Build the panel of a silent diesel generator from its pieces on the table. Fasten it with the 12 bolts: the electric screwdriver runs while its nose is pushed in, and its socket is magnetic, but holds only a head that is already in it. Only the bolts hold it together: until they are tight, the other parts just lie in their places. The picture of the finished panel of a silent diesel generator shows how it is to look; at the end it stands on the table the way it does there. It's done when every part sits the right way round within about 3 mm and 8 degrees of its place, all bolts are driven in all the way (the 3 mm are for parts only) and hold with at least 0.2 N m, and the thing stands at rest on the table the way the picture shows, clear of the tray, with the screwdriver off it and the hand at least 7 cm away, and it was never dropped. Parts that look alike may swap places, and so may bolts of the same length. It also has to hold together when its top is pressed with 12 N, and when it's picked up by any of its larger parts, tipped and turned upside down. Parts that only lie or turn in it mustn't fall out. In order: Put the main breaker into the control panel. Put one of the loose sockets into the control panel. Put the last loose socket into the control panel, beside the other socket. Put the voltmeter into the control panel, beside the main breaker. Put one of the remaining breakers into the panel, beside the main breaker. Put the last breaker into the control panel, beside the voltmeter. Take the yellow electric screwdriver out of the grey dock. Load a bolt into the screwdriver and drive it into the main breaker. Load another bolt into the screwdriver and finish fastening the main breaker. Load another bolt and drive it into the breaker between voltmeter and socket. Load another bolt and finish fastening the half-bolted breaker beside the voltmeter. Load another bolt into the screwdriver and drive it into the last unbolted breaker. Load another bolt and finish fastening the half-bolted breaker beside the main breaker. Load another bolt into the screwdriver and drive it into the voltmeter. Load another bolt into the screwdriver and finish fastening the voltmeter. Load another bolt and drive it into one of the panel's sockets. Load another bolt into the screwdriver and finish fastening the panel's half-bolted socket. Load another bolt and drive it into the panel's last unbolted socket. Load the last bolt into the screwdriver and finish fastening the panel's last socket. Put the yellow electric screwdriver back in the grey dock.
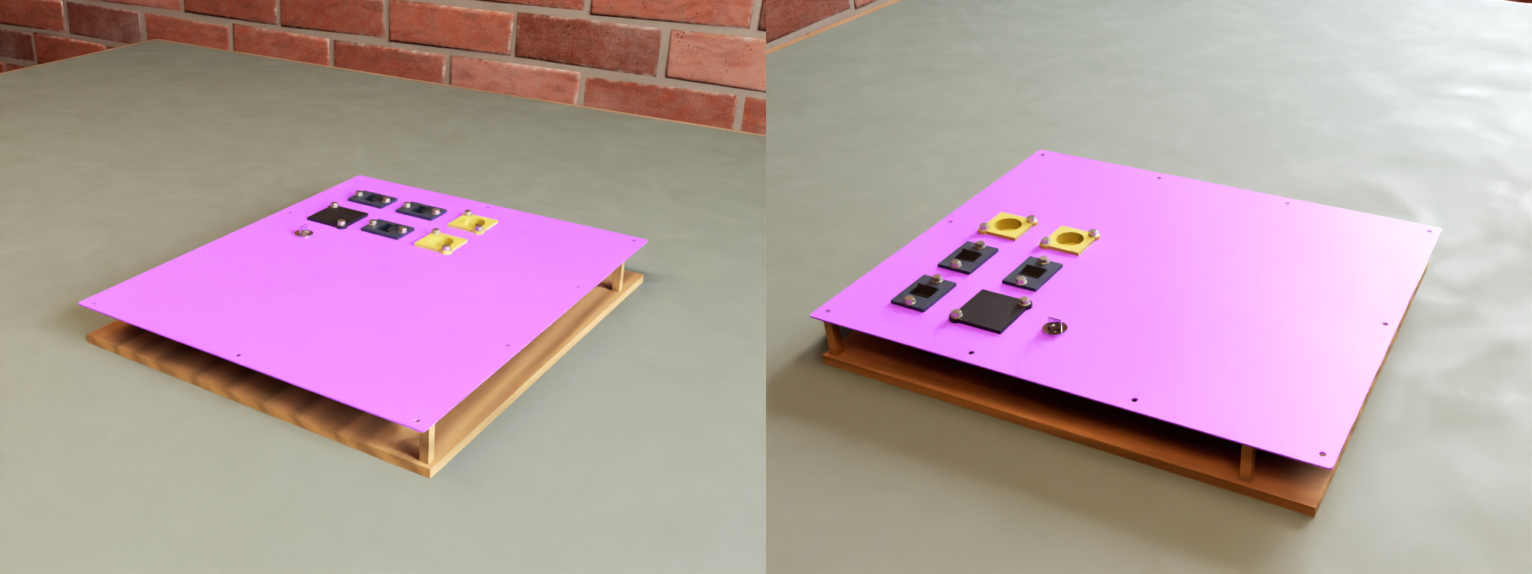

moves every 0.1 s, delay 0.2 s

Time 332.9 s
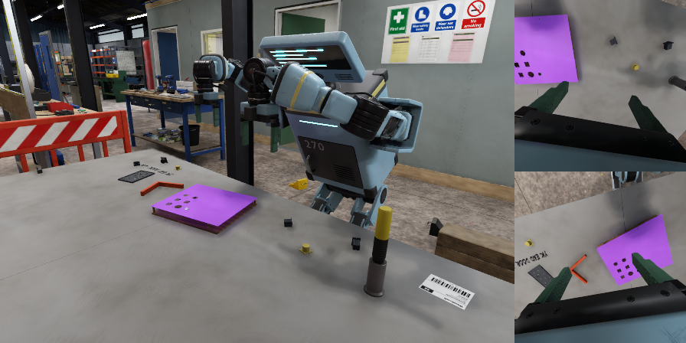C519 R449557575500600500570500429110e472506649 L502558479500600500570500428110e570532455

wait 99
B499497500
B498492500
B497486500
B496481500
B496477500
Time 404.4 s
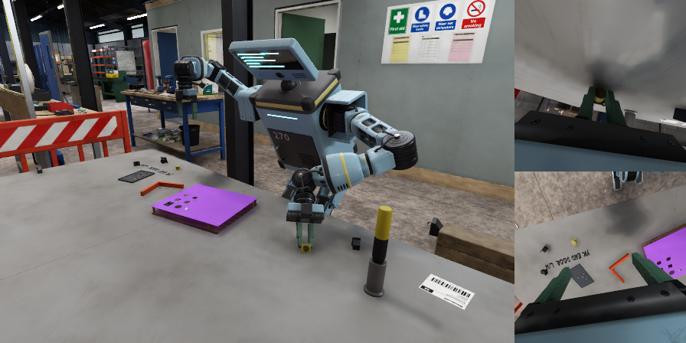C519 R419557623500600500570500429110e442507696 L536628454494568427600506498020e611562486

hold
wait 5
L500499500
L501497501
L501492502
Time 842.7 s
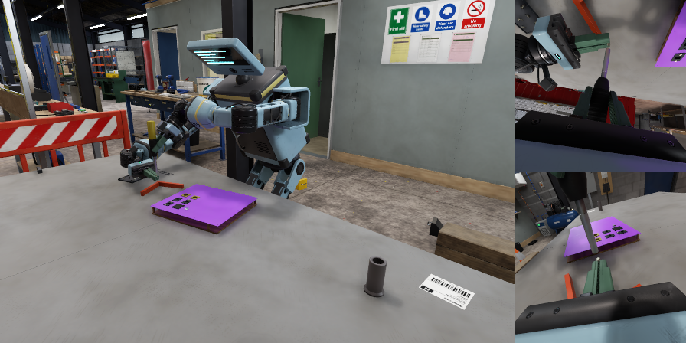C519 R394613566576523439438500422002e391591665 L392582565442570460557500418030e489547545

hold
hold
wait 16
L500501500
L501503500
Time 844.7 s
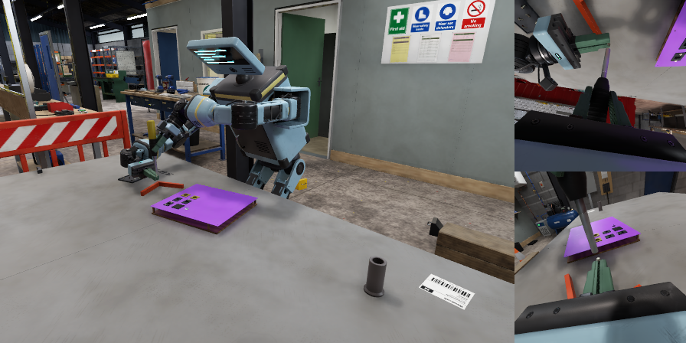C519 R394613566576523439438500422002e391590665 L392582565442571460556500417030e489544545

L501504500
L500504499
L500504499
L500504500
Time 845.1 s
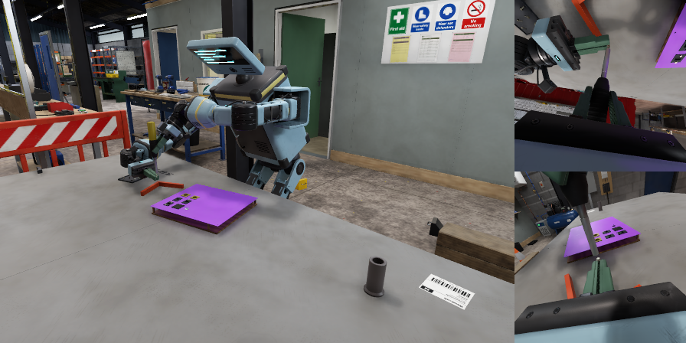C519 R394613566576523439438500422002e391590665 L393584565442571460556500417030e489545544

L500504500
L501504500
L501504500
L500499500
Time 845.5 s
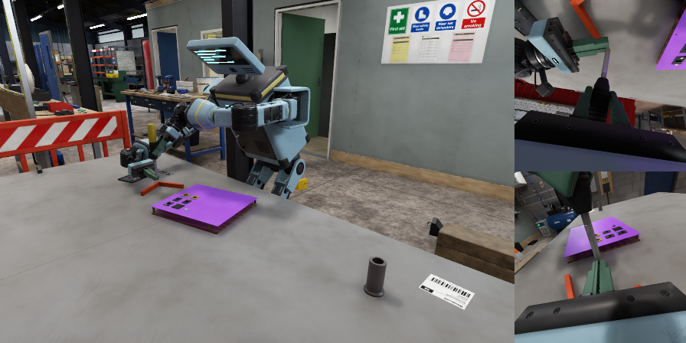C519 R394614566576523439438500422002e391590665 L392586564442571460556500417030e489546544

hold
hold
hold
hold
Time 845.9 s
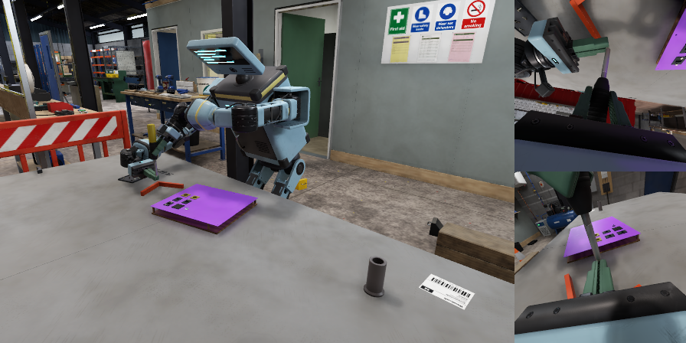C519 R394614566576523439438500422002e391590665 L392586564442571460556500417030e489546544

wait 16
L500499501500501500500
L501499501500504500500
L501500501500508500500
L500500501500511500500
L499500501500513500500
L499500500500516500500
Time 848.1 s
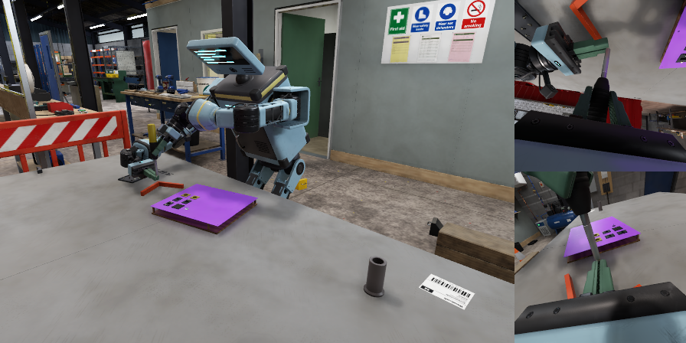C519 R394614566576523439438500422002e391590665 L393586565439571465549500413030e491547543

L500499500500518500500
L500499500500518500500
L500500501501518500500
L500500502501518500500
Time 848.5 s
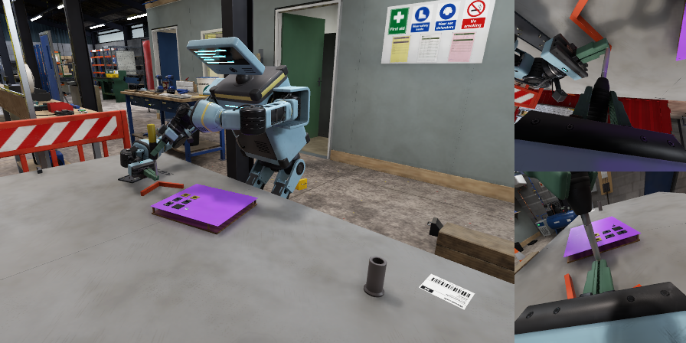C519 R394614566576523439438500422002e391590665 L392586565432571481526499403030e497547539

L500500502500518500500
L500500501500518500500
L501500501500518500500
L501499501500518500500
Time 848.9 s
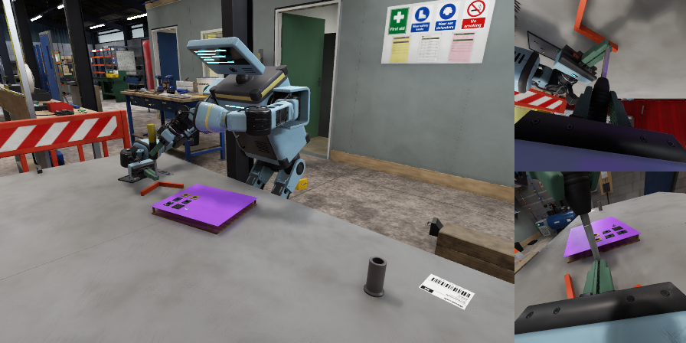C519 R394614566576523439438500422002e391590665 L392586566430571501498500400030e502548537

L500499501500518500500
L500500501499518501500
L500500501499518501500
L501500501500518500500
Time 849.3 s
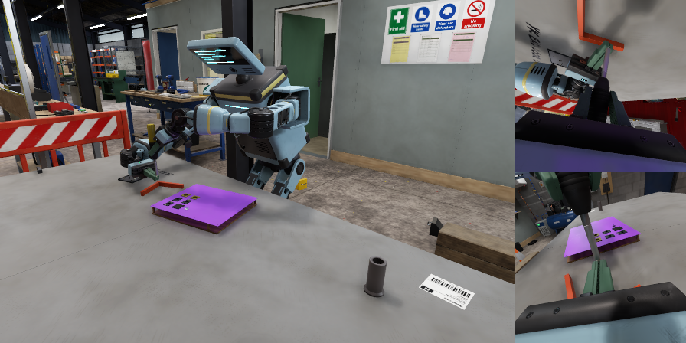C519 R394613566576523439438500422002e391590665 L392586566433571521471501404030e504549536

L501499501500518500500
L500500502500519500500
L500500501
L500500500499496500500
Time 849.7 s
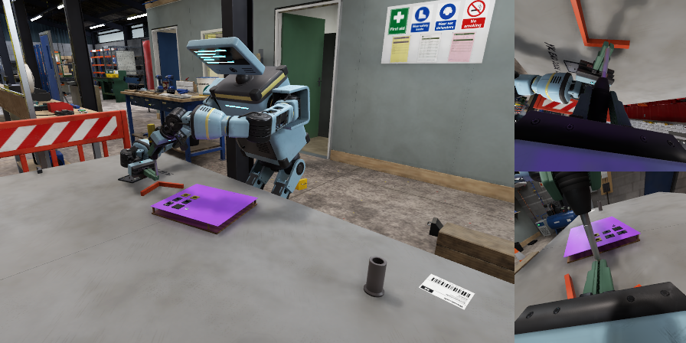C519 R394614566576523439438500422002e391590665 L392586566441571539446501416030e502553537

L500499499499488500500
L500499500500488500500
L500500499500491500500
hold
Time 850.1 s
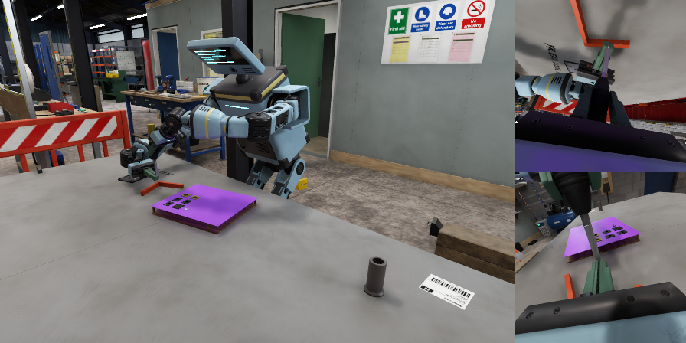C519 R394614566576523439438500422002e391590665 L392586567439571535450500413030e502553537

hold
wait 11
L500499500500499500500
L500499500500496500500
L500499500500493500500
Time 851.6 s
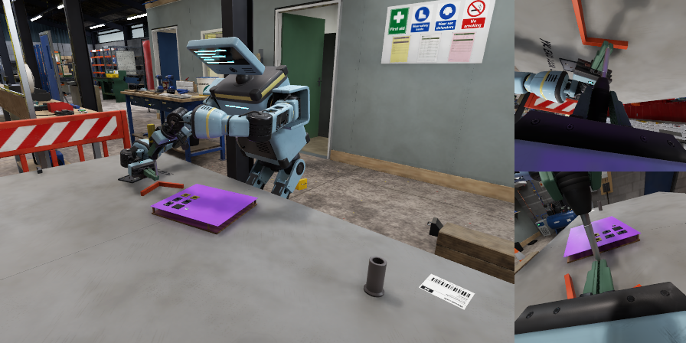C519 R394614566576523439438500422002e391590665 L392586566437571532455500411030e503553537

L500500500500490501500
L500500499500486500500
L500499498500484500500
L501499498500483500500
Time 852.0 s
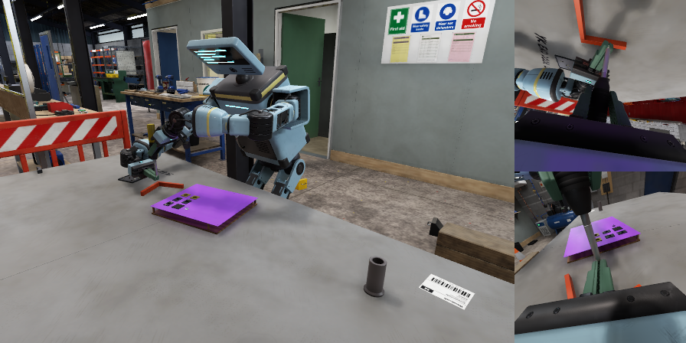C519 R394614566576523439438500422002e391590665 L392586566434571525464500407030e504551536

L501499499500482500500
L501500499500482499500
L500500499500482499500
L500500499500482500500
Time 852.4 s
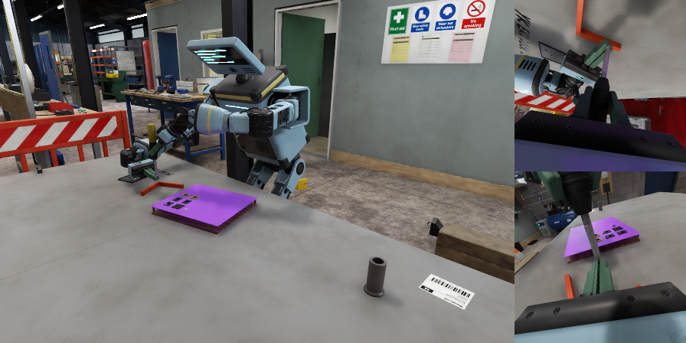C519 R394613566576523439438500422002e391590665 L392586566429570507490500401030e504549536

L501500499500482500500
L501499499500482500500
L501500499500482499500
L500500499500482499500
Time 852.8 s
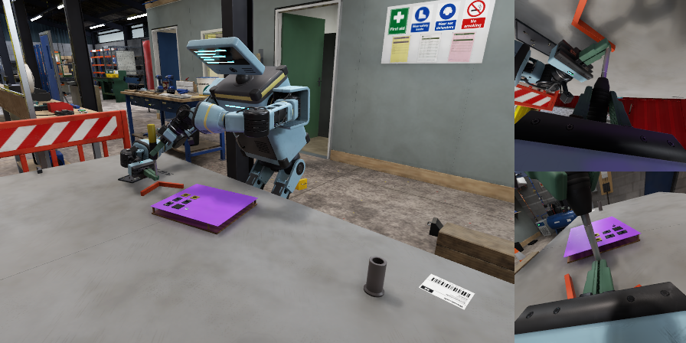C519 R394614566576523439438500422002e391590665 L392586565430570487518500402030e500549538

L501500499500482500500
L501500499500482500500
L501500499500482500500
L501500499500482499500
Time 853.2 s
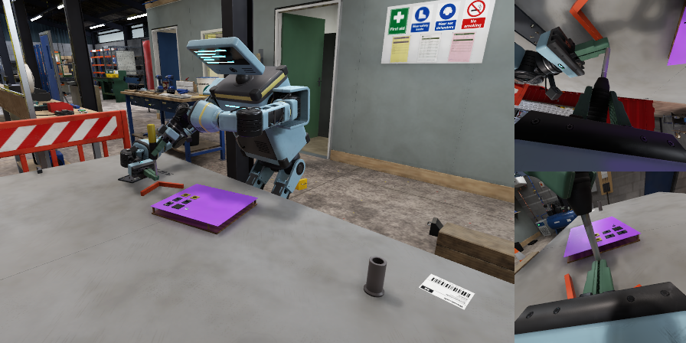C519 R394614566576523439438500422002e391590665 L392586565436571471541500409030e493550542

L501500500500482499500
L501500500500488500500
L501500501500502500500
L501500501500512499500
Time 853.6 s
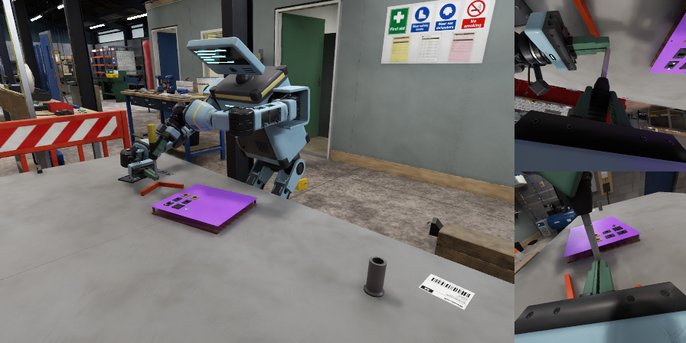C519 R394614566576523439438500422002e391590665 L392586564448571453567500426030e485550548

L501500500500513499500
L500500501500509499500
L500500501500505499500
hold
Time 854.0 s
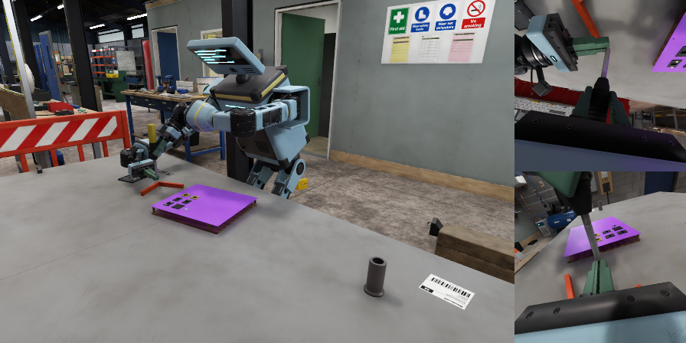C519 R394614566576523439438500422002e391590665 L393586564444571456562500421030e488551545

hold
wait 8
L501499500
L501497500
L500495500
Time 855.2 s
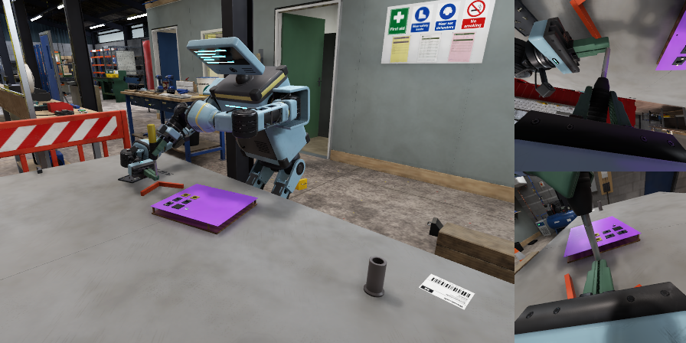C519 R394614566576523439438500422002e391590665 L392586564441571460556500417030e489551545

L500493500
L500492500
L500493500
L500495500
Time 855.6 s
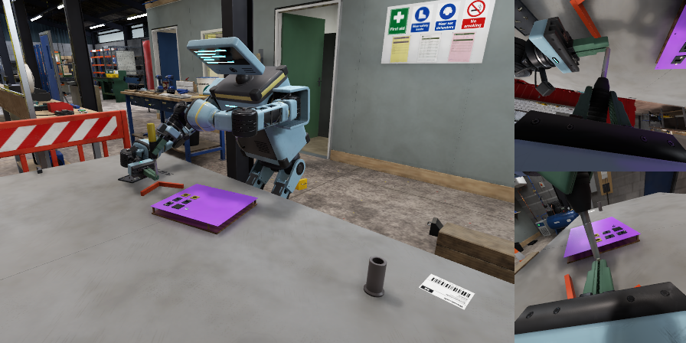C519 R394613566576523439438500422002e391590665 L392585564442571460556500417030e489550545

hold
hold
hold
hold
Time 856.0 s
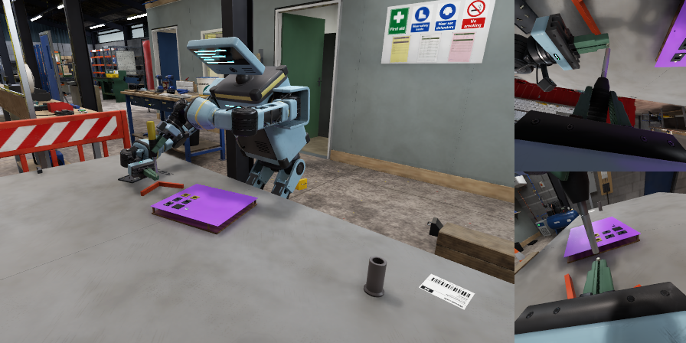C519 R394613566576523439438500422002e391590665 L392583564442571460556500417030e489549545

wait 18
L500500501
L500502501
L500503500
L500502500
L500503500
L500504501
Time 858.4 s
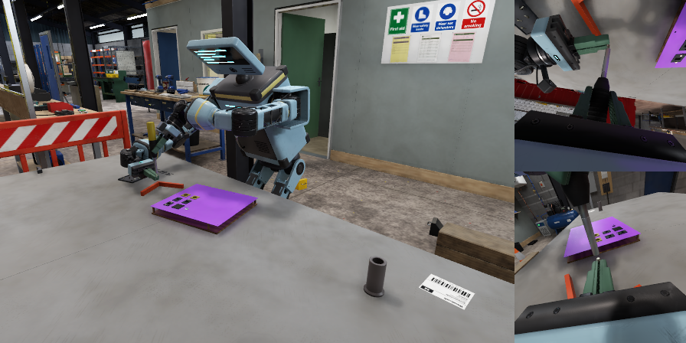C519 R394613566576523439438500422002e391590665 L392584564442571460556500417030e489550545

L500504501
L500503500
L501504500
L501505500
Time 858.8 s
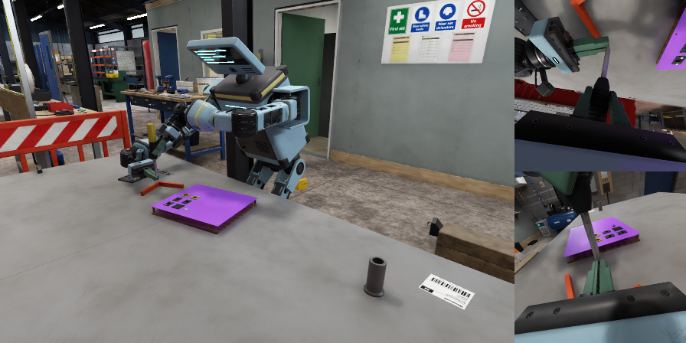C519 R394613566576523439438500422002e391590665 L392586564442571460556500417030e489551545

L500498500
L500497500
hold
hold
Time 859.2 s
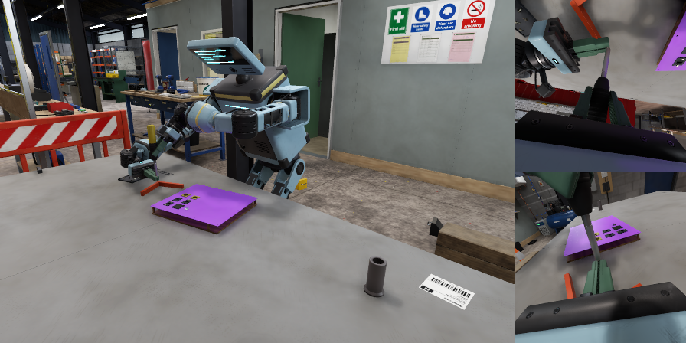C519 R394614566576523439438500422002e391590665 L392586564442571460556500417030e489552545

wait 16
L501499500
L502500499
L502500499500501500500
L501500500500504500500
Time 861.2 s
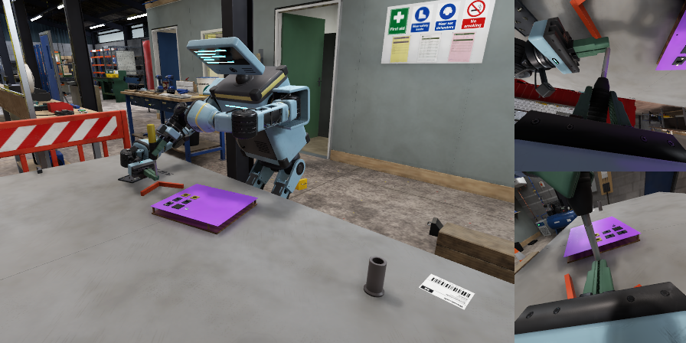C519 R394614566576523439438500422002e391590665 L392586564442571460556500417030e489552545

L501500501500508499500
L500500501500511499500
L500500501500514499500
L500500501500516500500
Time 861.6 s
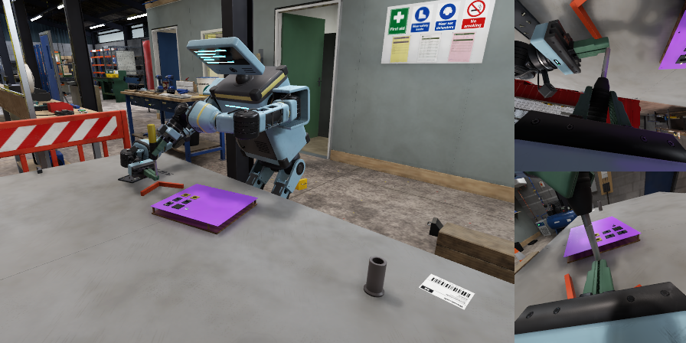C519 R394614566576523439438500422002e391590665 L392586564440571463552501415030e491552543

L500500501499518500500
L501500501499518499500
L501500501500518499500
L501500501500518499500
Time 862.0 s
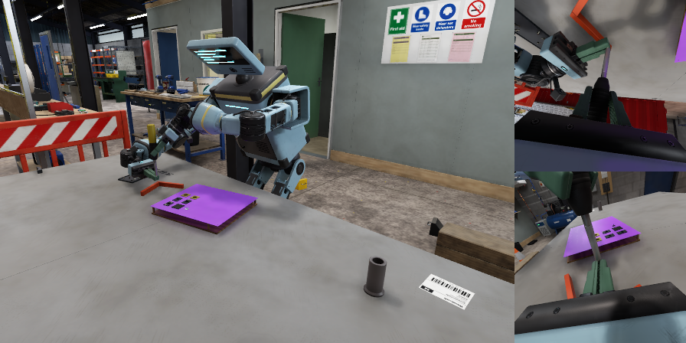C519 R394614566576523439438500422002e391590665 L392586565432570480529500404030e497553540

L501500501500518499500
L501500501500518499500
L501500501500518499500
L501500502499518499500
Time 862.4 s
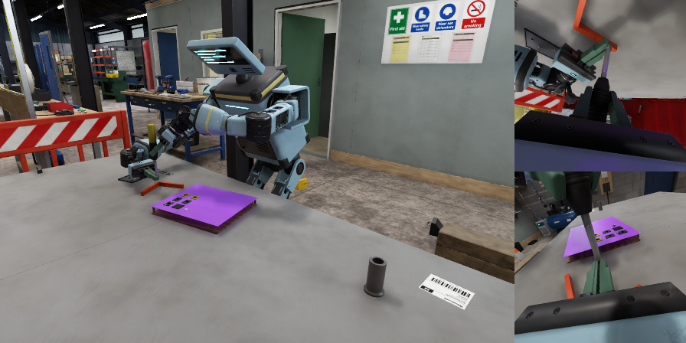C519 R394614566576523439438500422002e391590665 L392586565429571497505500400030e502553537

L501500501499518500500
L501500501500518499500
L501500501500518499500
L501500501500518499500
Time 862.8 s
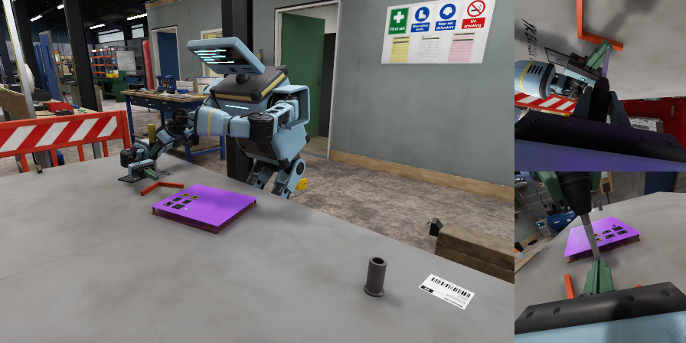C519 R394614566576523439438500422002e391590665 L392586566431570516477500403030e504554536

L501500501500519500500
L501500501499518500500
L501500501
L500500500500495499500
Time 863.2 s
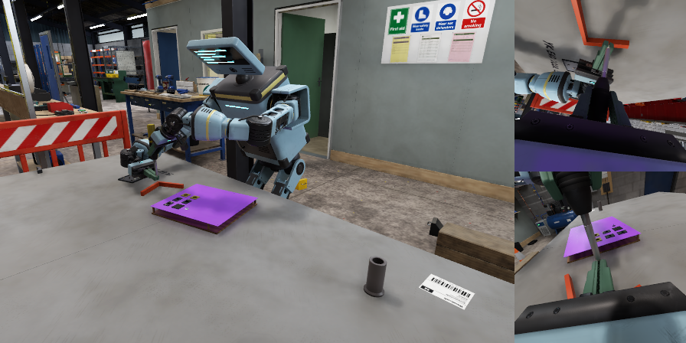C519 R394614566576523439438500422002e391590665 L392586566439570537448500415030e502557538

L501499499500487499500
L501499499500488500500
L501500499500492500500
hold
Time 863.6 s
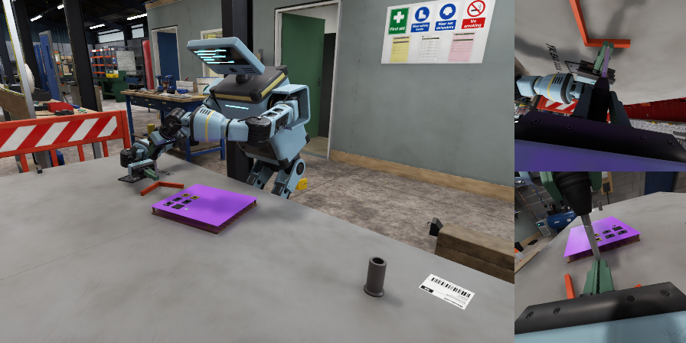C519 R394614566576523440438500422002e391590665 L392586566439570536449500414030e502557538

hold
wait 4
L500499500
hold
hold
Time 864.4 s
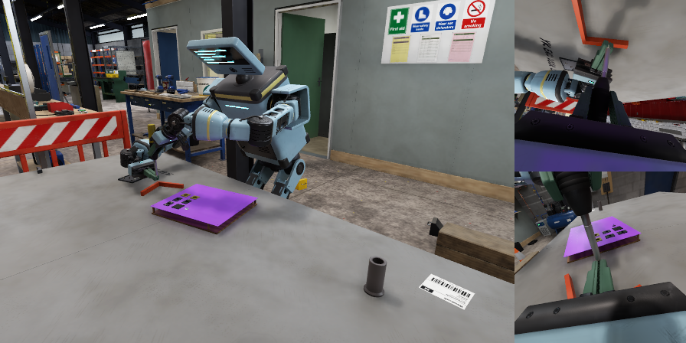C519 R394614566576523439438500422002e391590665 L392586566436570532455500411030e503557537

hold
hold
L501500500
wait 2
L502499499500499499500
L502500499500497499500
L501500500499494499500
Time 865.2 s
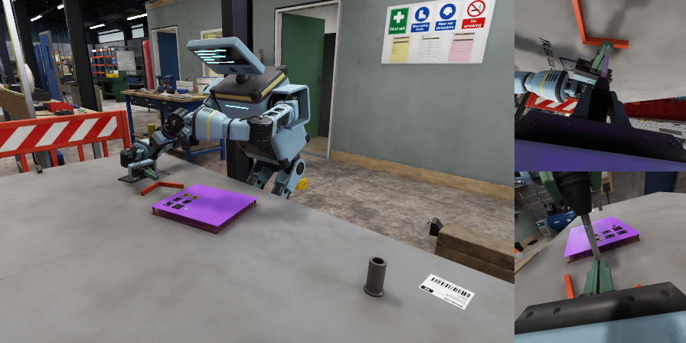C519 R394614566576523439438500422002e391590665 L392586566436570532455500411030e503557537

L499500500500490500500
L499500499500487500500
L500499498500484500500
L500499498500483500500
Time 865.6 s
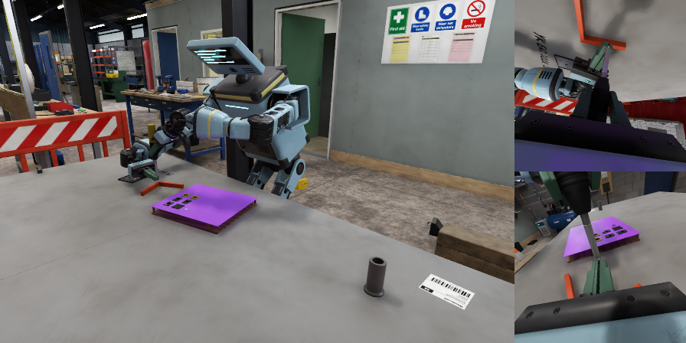C519 R394614566576523439438500422002e391590665 L392586566434571526464500407030e504555537

L501500499500482500500
R500500500 L501500499500482500500
L500500499500482500500
L499499499500482500500
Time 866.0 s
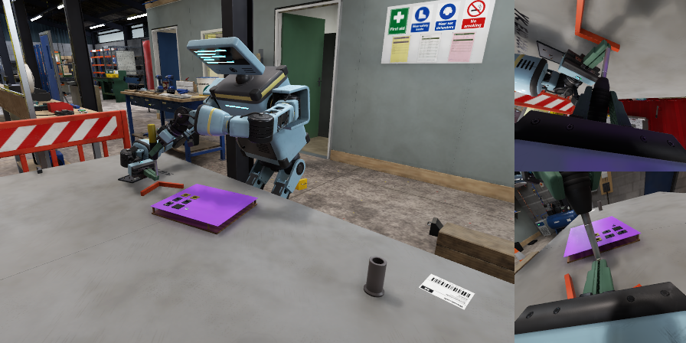C519 R394614566576523439438500422002e391590665 L393586565429571505492500400030e504554536

L499499500500482500500
L500499499500482500500
L501500499500482500500
L501500499500482500500
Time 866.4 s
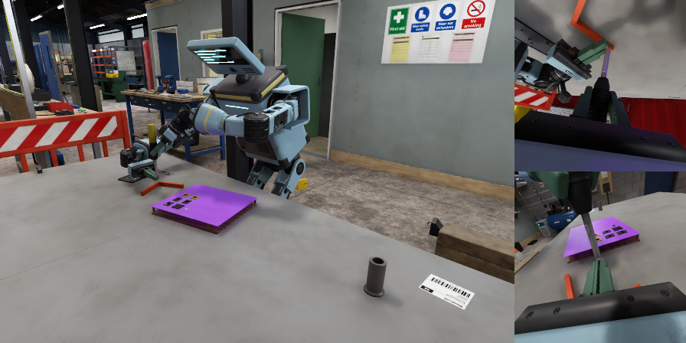C519 R394614566576523439438500422002e391590665 L392586564431571486520500402030e500554538

L500500500500482500500
L500500499500482500500
L501500499500482500500
L501500499500482500500
